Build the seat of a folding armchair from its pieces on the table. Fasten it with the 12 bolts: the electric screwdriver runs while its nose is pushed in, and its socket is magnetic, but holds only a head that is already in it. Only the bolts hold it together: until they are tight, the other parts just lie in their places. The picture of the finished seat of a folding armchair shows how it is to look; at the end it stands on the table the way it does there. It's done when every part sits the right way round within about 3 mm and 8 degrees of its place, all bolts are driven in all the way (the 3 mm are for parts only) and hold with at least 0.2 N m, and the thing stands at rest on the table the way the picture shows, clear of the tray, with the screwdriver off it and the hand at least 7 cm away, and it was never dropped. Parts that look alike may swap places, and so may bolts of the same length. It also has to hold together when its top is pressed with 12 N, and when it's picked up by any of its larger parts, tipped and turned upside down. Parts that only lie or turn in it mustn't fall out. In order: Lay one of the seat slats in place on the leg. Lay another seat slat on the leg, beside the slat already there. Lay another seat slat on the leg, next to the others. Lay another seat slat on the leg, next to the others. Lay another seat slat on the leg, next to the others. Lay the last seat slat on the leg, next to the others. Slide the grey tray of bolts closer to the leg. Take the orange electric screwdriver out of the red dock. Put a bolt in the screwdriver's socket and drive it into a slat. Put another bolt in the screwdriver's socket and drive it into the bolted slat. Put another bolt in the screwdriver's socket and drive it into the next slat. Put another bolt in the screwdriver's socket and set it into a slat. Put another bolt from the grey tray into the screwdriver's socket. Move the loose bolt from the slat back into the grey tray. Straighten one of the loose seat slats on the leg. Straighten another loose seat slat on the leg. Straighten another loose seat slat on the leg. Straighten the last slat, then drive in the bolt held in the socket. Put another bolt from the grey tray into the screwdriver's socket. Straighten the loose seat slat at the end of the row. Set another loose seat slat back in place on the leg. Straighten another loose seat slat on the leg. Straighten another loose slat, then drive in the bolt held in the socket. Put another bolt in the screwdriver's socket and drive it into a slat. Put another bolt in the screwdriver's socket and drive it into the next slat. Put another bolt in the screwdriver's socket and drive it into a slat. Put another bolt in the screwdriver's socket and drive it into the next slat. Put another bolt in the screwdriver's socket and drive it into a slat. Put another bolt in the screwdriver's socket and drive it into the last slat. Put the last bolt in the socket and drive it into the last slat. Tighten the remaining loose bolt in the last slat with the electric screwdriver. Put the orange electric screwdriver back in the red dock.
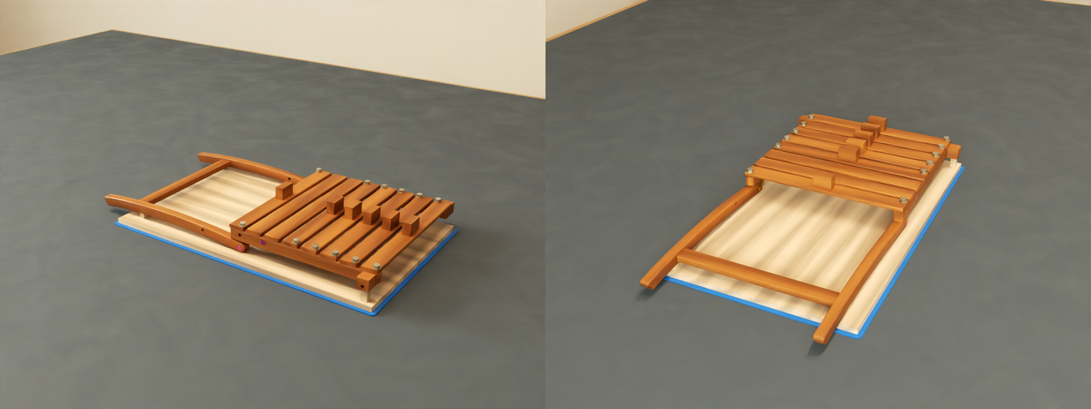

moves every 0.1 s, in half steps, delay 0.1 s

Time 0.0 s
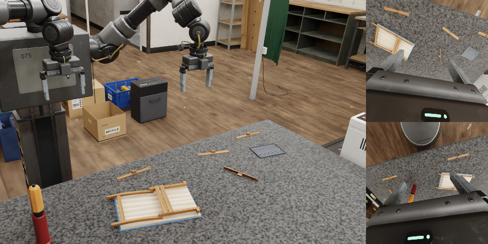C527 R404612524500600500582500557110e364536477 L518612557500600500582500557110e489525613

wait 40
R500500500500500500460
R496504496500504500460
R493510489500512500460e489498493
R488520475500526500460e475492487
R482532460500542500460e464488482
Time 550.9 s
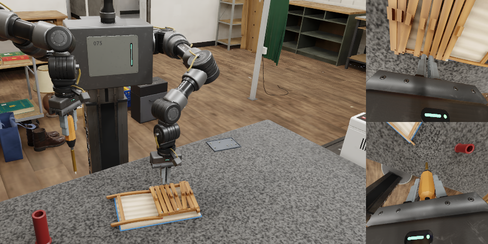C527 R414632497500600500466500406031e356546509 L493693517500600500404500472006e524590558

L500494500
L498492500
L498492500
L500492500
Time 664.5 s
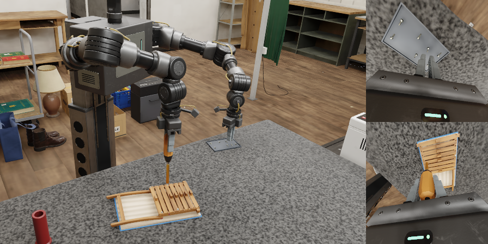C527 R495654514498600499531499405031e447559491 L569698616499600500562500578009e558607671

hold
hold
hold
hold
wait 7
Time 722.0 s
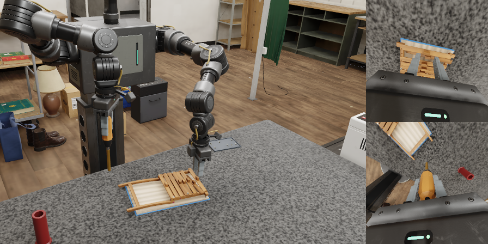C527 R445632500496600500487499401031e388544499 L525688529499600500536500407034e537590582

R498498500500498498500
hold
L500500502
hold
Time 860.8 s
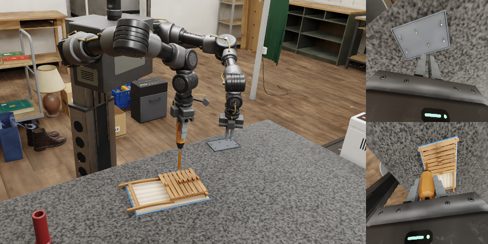C527 R506654538497600499536500407032e465555506 L565692604500600508600500500009e556594651

L511510511486438499500
L507512509490450499500
L502520504494470499500
L500526500
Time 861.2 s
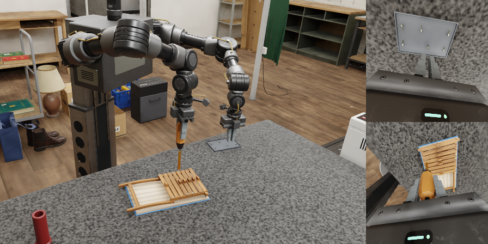C527 R506654538497600498536500407032e465555506 L567694606499600501594500533009e558598658

L500524498500496498500
hold
L500502500500500500500
hold
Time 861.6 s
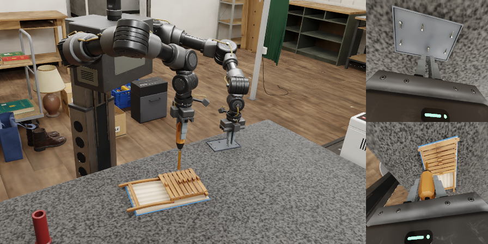C527 R506654538497600499536500407032e465555506 L567698605500600500593500536009e557601658

hold
hold
hold
hold
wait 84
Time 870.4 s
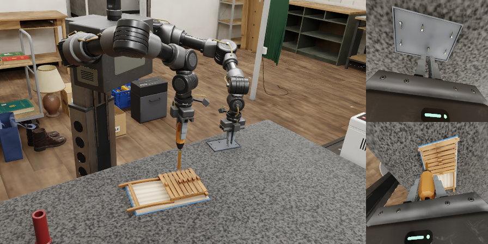C527 R506654538497600499536500407032e465555506 L567698605500600500593500536009e557601658

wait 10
R498498502 L498502500
R495500506 L498508504
R491502509 L497516508e502504504
R489504513 L499520508
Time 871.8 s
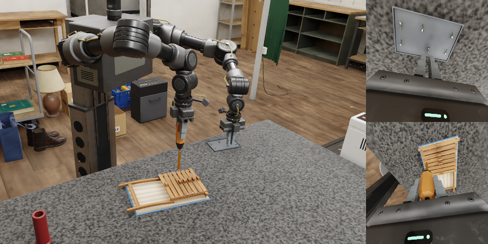C527 R505654538497600499536500407032e465555506 L567699606500600500593500536009e557602658

R491506511 L499518506
R495504508 L500514502
R496506504 L500514502
R500504500
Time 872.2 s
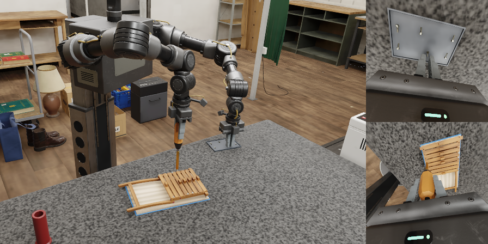C527 R504655540497600498536499407032e465557506 L567703607500600500593500536009e557603658

R502500498 L500504500
R504498500
hold
R502498502
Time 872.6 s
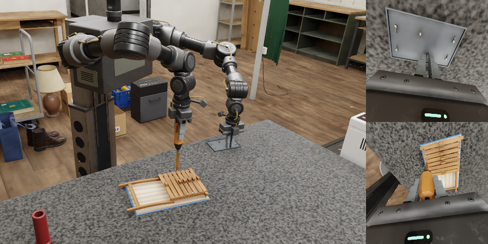C527 R504656540497600499536500407032e465557506 L567703607500600500593500536009e557604658

R500498502
R498498502
R498498500
R498498498
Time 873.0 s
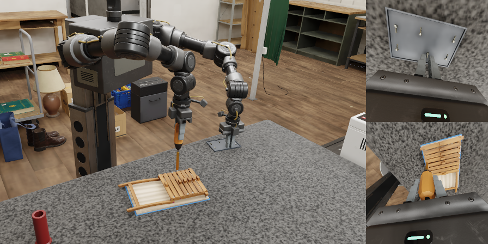C527 R504656540498600498536499407032e465557506 L567703607500600500593500536009e557604658

R500498496
R502498496
R504498500
hold
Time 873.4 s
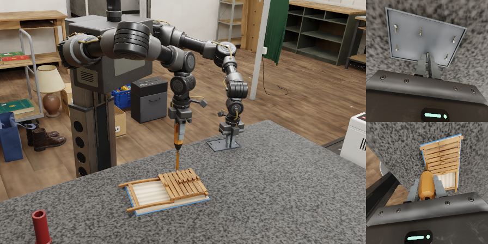C527 R504656540497600499536500407032e465557506 L567703607500600500593500536009e557604658

R502498504
R498498504
hold
R498500500
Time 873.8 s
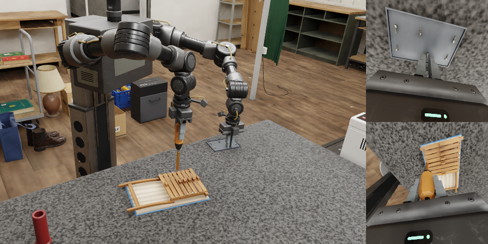C527 R504656540497600498536500407032e465557506 L567703607500600500593500536009e557604658

R500500498
R500500496
hold
R502500500
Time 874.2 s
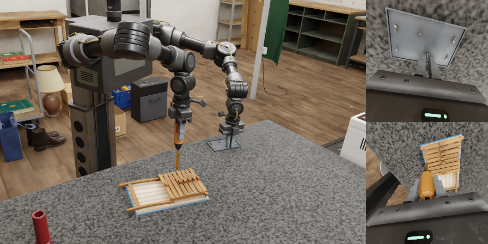C527 R504656540497600499536500407032e465557506 L567703607500600500593500536009e557604658

R502500504
R502500504
R498500504
R496498502
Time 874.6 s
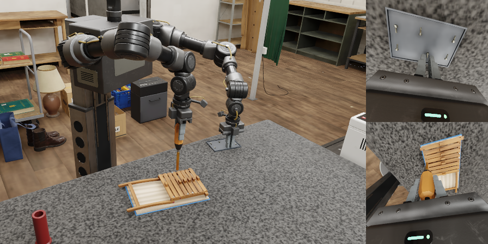C527 R504656540498600498536499407032e466557507 L567703607500600500593500536009e557604658

hold
R500498498
hold
hold
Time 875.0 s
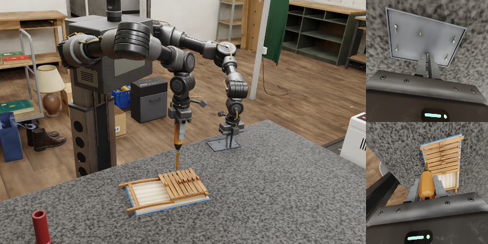C527 R504656540498600498536499407032e465557506 L567703607500600500593500536009e557604658

hold
hold
hold
hold
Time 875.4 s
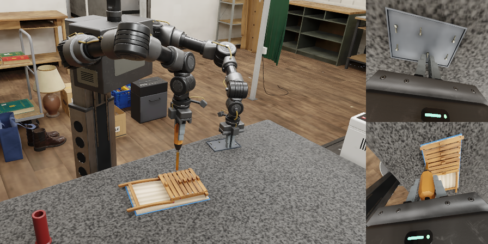C527 R504656540497600498536499407032e465557506 L567703607500600500593500536009e557604658

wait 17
R500500500 L500502500500500500497
R498502500
R498504498
R500502498 L498502500500500500497
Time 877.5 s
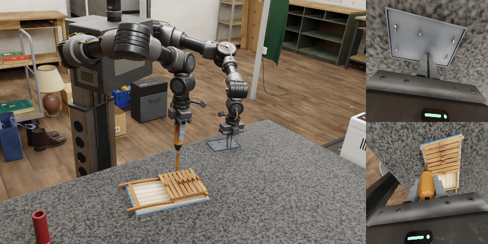C527 R504657540497600498536499407032e465558506 L567703607500600500593500536002e557604658

hold
R504498502
hold
R500498504
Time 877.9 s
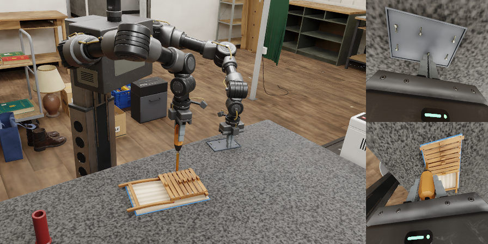C527 R504657540497600499536500407032e466558506 L567703607500600500593500536002e557604658

L500502500500500500505
R496500500
R496500498
R496500498
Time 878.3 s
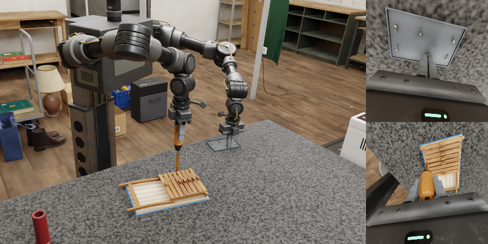C527 R504657540498600498536499407032e465558506 L567703607500600500593500536002e557604658

R498500498
R502500498
R504500500
R504500502
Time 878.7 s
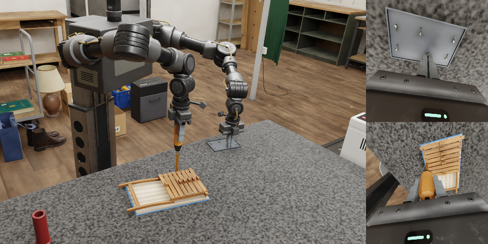C527 R504657540497600499536500407032e465558506 L567703607500600500593500536002e557604658

hold
R500500502
R498500502
R496500500
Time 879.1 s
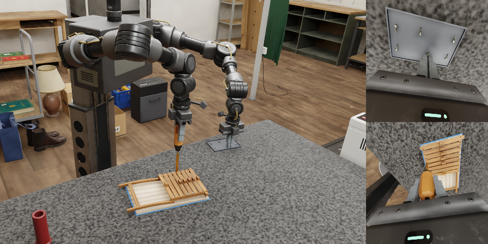C527 R504657540497600498536499407032e466558506 L567703607500600500593500536002e557604658

R498502498
R500502500
R502502500
hold
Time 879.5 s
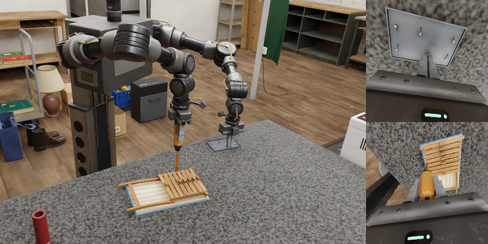C527 R504657540498600498536499407032e465558506 L567703607500600500593500536002e557604658

hold
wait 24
R500504500 L500496500
R502508502 L498484500
R502510502 L498470500500504500500
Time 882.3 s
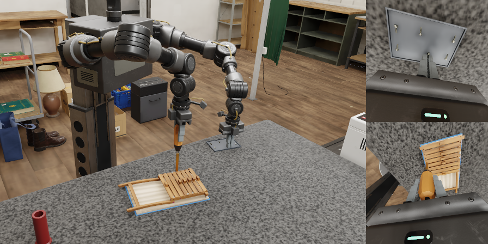C527 R504658540497600498536499407032e466558506 L567703607500600500593500536002e557604658

R502510502 L496460500502512502500
L494462497504526502500
R500508500 L491472489508544503500
L487486487512560501500
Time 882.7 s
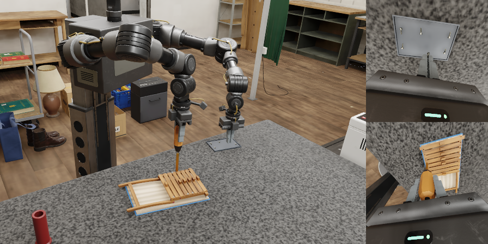C527 R504658540497600497536499407032e466559507 L566695606499600502598500520002e558598657

R500508498 L486490482514570499500e484472444
R500508496 L485490484514572497500
R500506498 L487488485514572497500
L487490485513572495500
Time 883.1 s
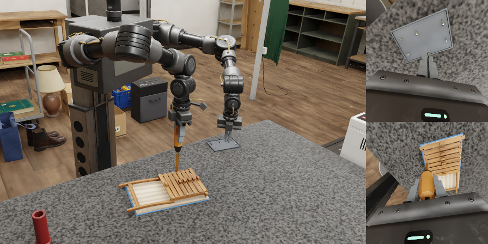C527 R504659540497600498536500407032e466559506 L563693603504599511596500471002e555593646

L490490481513574493500
R500506502 L490490481513574493500
L490490481511572491500e482470462
R500506500e502502500 L490490481509572491500
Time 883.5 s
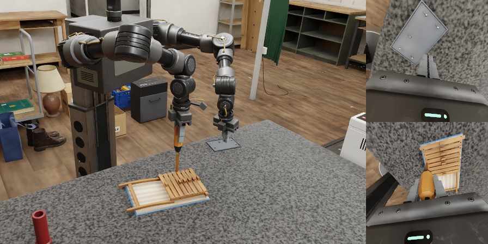C527 R504659540497600498536499407032e466559506 L561691599515598515569500428002e551588638

R500506498 L488490481507574489500e490478481
L488486479505572488500e498492496
L488492479503572488500
R502506500 L490488475503572486500
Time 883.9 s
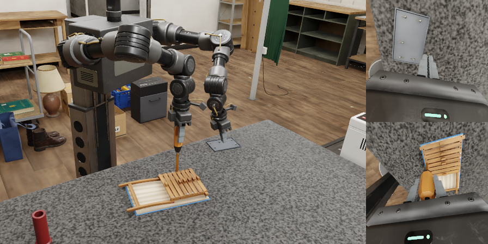C527 R504659540497600498536499407032e466559506 L558689596528596509531500405002e550586636

R500508502 L489488473501572486500e503492508
Re502504500 L487486471499574486500
L487488473497574488500e514492525
L487486471495572487500
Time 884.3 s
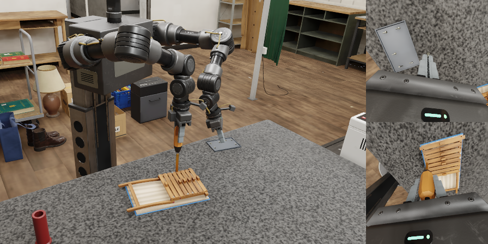C527 R504658540497600498536499407032e466559506 L556686589538592490474500403002e551582637

R500508500 L483494472493572489500e525512549
L483488470491572487500
L481490470487572487500
L480490464482572484500e532532582
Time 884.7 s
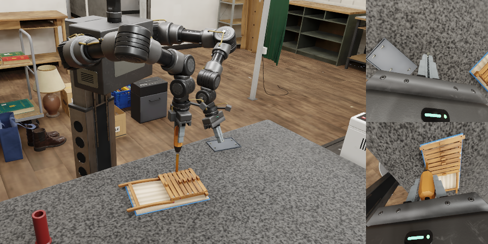C527 R504659540497600498536499407032e466559506 L553684584536588470436500423002e554583644

R500506500 L478492462478570484500
L474494459471566485500
R500508500 L466494454463564486500e518576602
L463492452457562490500
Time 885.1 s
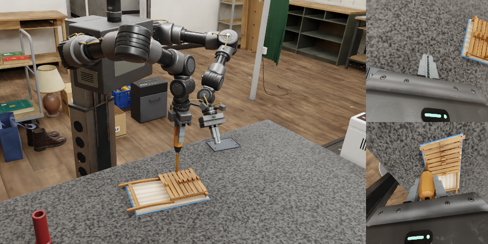C527 R504659540497600498536499407032e466559506 L546683575522575438406499466002e560593664

L463492452451558491500
L459494450446556495500
L457494449442552498500
R500506498 L456492453443550504500
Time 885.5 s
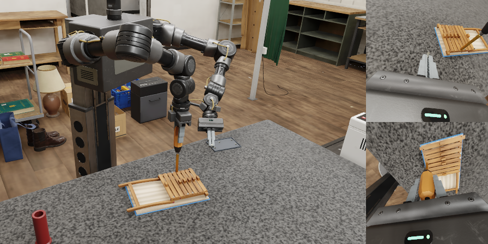C527 R504659540497600498536499407032e466559506 L538681565496549413400499504002e558610674

L458494460447548509500
L465494468455540510500
R500506500 L474496477467530509500
L483498486481518506500
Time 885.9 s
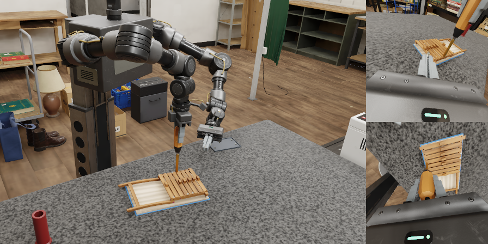C527 R504659540497600498536499407032e466559506 L532680559469520407405500532002e553623671

R500506502 L491498493
hold
hold
hold
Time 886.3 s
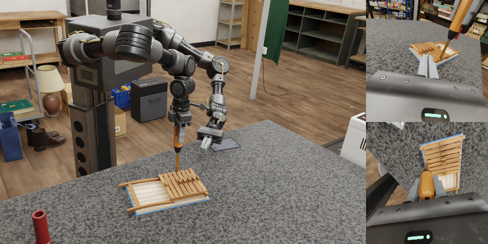C527 R504659540497600498536499407032e467559506 L530679558466516408406500535002e552625670

hold
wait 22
R500492500
R500472500
R500468502
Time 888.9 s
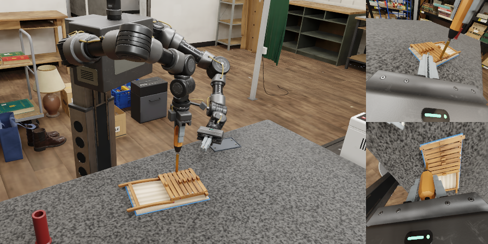C527 R504658540497600498536499407032e466558506 L531680558466516408406500535002e552625670

R500476502
hold
hold
hold
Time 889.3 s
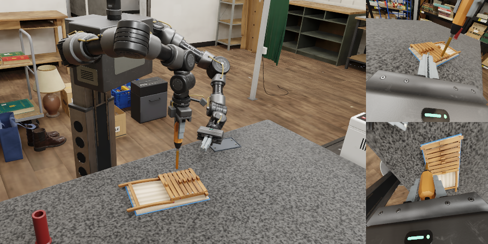C527 R504655540497600499536500407032e465556506 L531679558466516408406500535002e552625670

hold
R498498500
hold
hold
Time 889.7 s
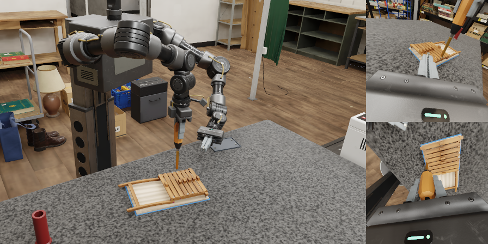C527 R504655540497600499536500407032e465556506 L531680558466516408406500535002e552625670

hold
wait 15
R504490502
R508476503
R517452508
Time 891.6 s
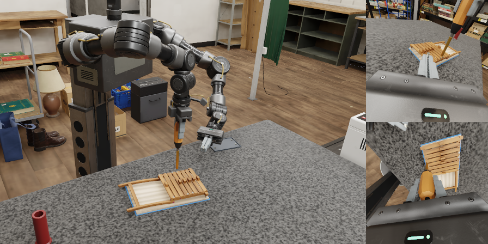C527 R504653540497600499536500407032e465555506 L531680558466516408406500535002e552625670

R527428515
R540414526
R549412533
R562430542
